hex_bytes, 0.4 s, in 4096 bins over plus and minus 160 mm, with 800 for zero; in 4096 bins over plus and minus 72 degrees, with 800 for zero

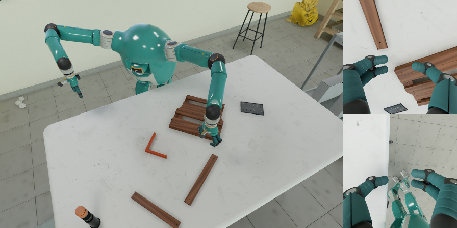R -609 942 965, -1 100 0, -60 -1 80, 44, tips 0 -31 130, 12 30 131, -12 30 131. L 187 963 619, 3 100 1, -69 1 72, 46, tips 0 32 130, 12 -30 131, -12 -31 130. Base. Camera 1065, -1 77 64, 100 1 0

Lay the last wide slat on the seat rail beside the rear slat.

800800800800800800A6A8008008008008008008008008007F76268327E282F6BCA2E800800800800800800800800800800800800
